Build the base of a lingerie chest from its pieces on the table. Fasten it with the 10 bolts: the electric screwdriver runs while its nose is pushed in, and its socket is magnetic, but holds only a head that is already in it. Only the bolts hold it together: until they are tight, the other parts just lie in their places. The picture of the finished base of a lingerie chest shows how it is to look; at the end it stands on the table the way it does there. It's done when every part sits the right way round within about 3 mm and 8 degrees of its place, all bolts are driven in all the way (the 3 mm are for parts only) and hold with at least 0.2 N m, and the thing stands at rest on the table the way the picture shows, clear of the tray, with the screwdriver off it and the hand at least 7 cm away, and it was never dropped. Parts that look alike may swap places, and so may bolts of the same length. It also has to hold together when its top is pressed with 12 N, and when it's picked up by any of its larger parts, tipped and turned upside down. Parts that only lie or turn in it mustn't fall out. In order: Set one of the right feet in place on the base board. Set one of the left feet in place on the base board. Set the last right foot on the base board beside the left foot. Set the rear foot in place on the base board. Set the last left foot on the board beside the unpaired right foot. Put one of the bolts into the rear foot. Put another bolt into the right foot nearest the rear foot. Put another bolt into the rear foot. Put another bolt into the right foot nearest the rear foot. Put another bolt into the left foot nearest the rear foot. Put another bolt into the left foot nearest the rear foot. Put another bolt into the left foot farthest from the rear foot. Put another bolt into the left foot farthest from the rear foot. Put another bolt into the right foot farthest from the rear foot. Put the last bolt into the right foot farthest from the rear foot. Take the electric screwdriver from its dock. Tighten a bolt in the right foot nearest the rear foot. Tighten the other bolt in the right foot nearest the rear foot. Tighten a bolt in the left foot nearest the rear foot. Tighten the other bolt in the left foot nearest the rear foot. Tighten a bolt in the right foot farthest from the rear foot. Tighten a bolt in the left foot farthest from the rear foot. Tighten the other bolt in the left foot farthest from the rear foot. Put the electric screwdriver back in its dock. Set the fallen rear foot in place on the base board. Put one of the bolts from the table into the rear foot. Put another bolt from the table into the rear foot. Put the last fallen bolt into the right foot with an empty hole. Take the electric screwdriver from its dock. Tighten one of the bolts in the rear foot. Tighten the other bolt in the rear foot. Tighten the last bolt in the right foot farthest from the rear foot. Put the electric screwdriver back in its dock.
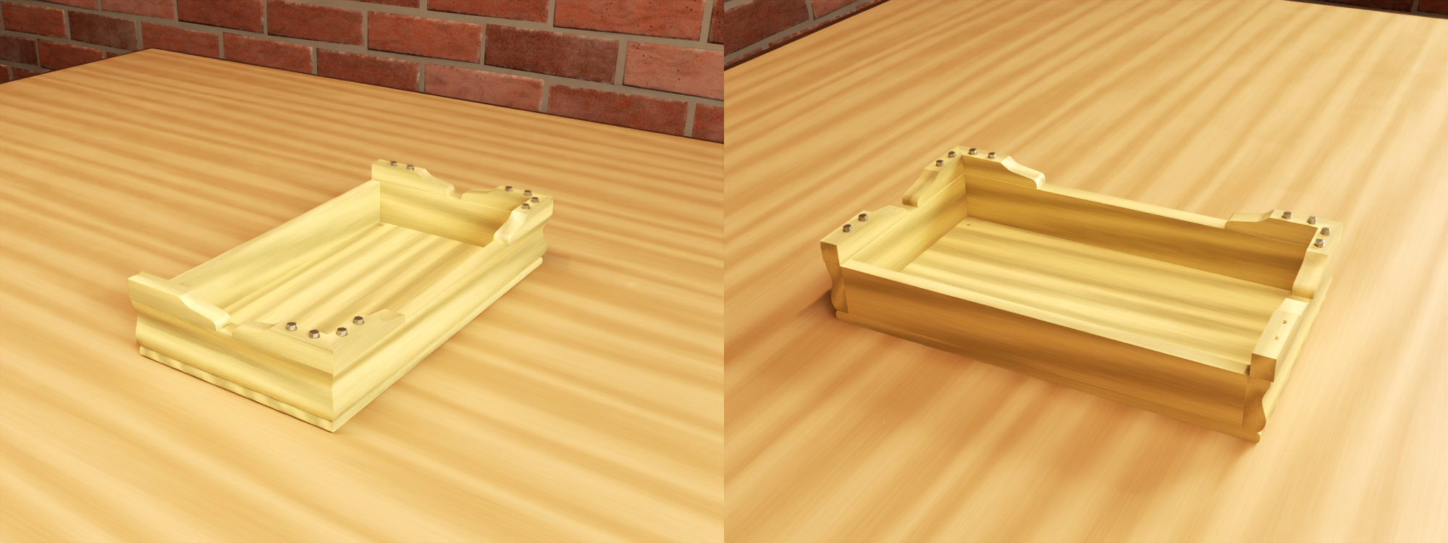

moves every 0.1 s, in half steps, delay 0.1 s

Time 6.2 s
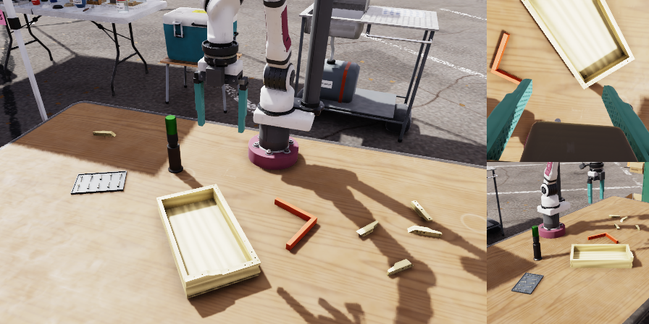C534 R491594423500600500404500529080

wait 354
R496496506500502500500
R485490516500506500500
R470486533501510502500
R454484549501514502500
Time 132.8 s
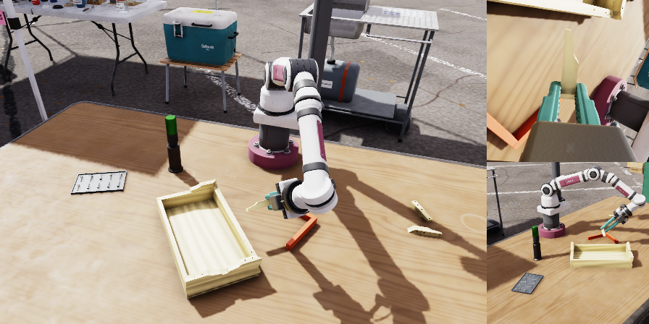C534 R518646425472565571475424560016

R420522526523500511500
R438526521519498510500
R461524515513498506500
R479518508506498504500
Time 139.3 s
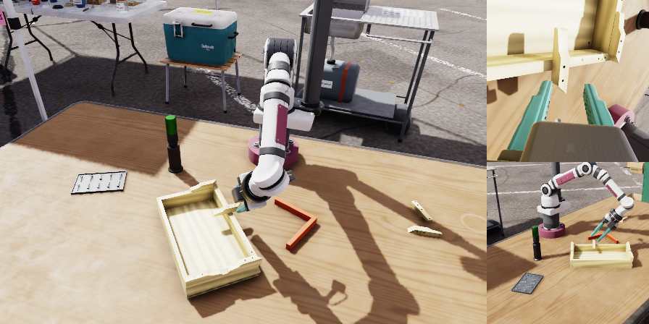C534 R500650429477580556470440574036

R483486496439500474500
R481488494444500476500
R483494496454500481500
R488500496467500487500
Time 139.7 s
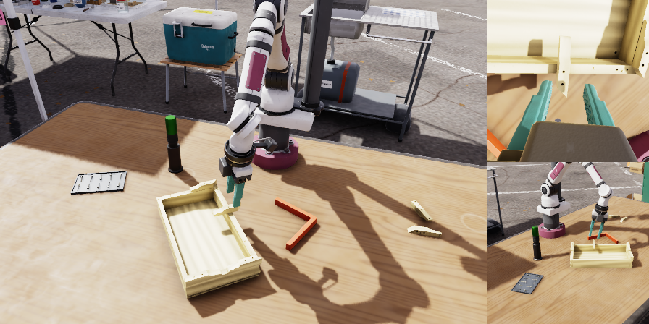C534 R497647428494598516463483591036

R493504498480500493500
R496508500490500497500
hold
hold
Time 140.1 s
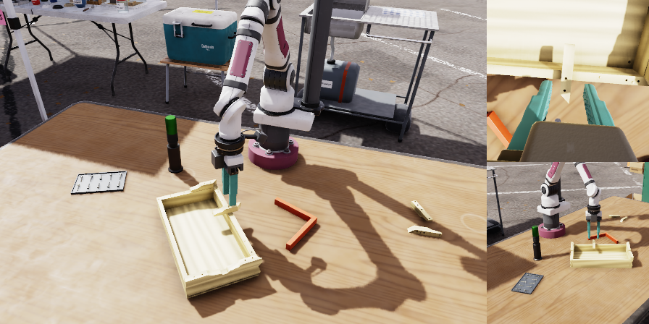C534 R495648428500600499463501593036

hold
hold
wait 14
R499508498
R499516498
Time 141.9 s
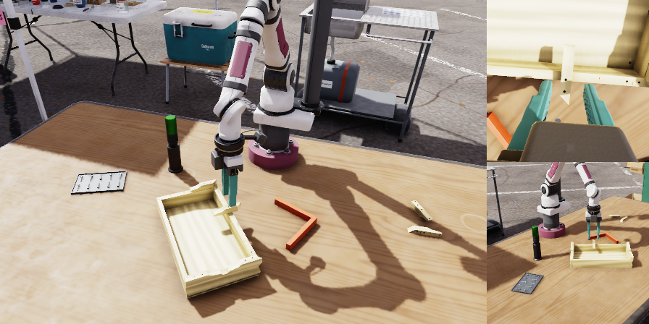C534 R495648428500600499463501593036

R499524498
R499528498500502500500
R499528498
R500524500
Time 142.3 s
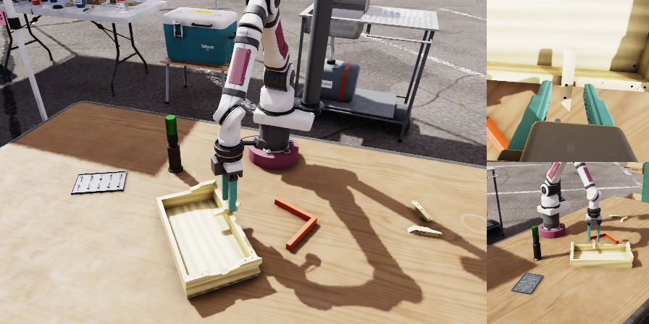C534 R495652427500600500463500593036

R500518500
R500510500
R500504500
hold
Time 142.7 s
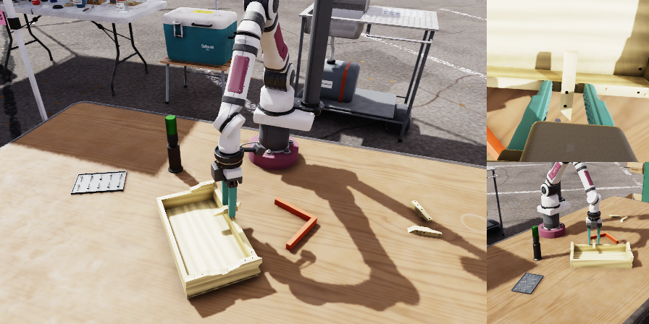C534 R495656427500600499463501593036

hold
R500500500500500500464
hold
hold
hold
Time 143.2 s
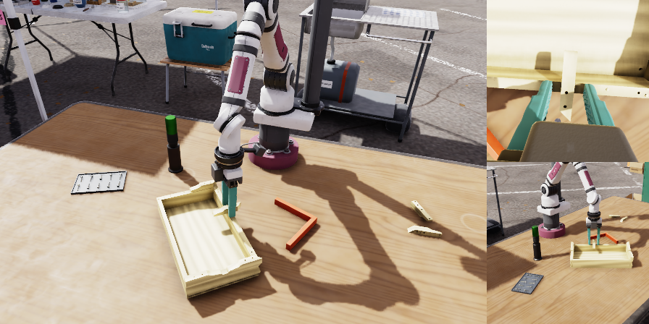C534 R495656427500600499463501593032

hold
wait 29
R500498500
R501492497500506500500
R504482492500512500500
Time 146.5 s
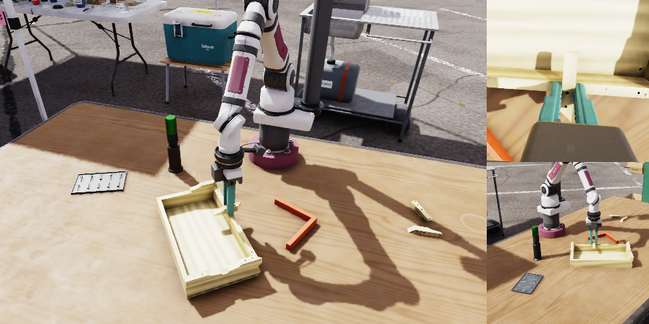C534 R495656427500600499463501593013

R507472485500524500500
R511466477499538498500
R515466465500552500500
R520470456500562500500
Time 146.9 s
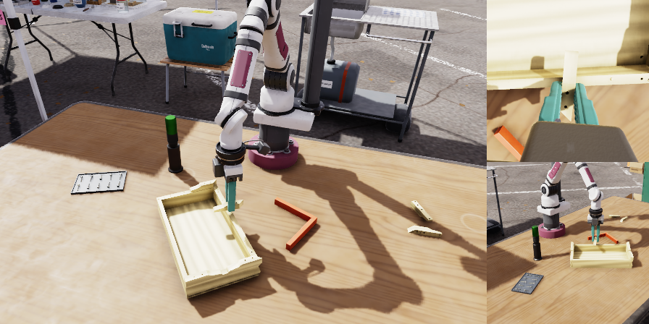C534 R496651424500600499479501598013

R522476449500568500500
R525482446500570500500
R524488444500570500500
R525496441498568501500
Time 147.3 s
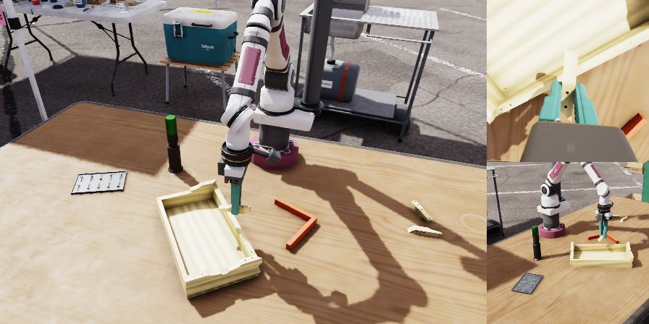C534 R500646415500600500526500597013

R525500441498570501500
R526504443498570501500
R524510444496568501500
R522518449496562501500
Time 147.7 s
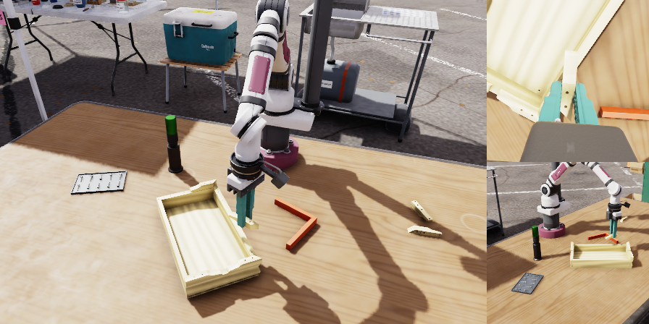C534 R505645403499600501569500572013

R517522460497552499500
R512522470497538499500
R506518481498522501500
R503514490498510501500
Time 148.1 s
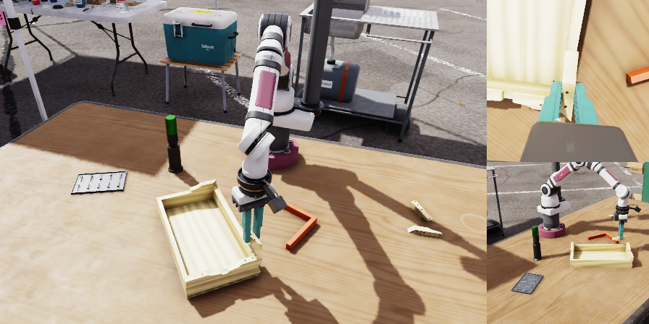C534 R509649395500600500591500542013

hold
hold
R500500500500500500500
hold
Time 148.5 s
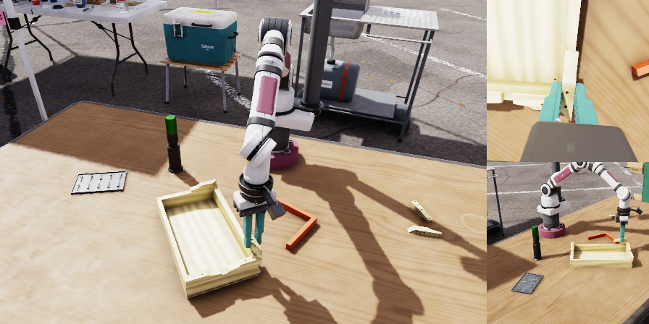C534 R509651394499600500593501538013

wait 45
R500506500
R500512500
R500518500
R500520500
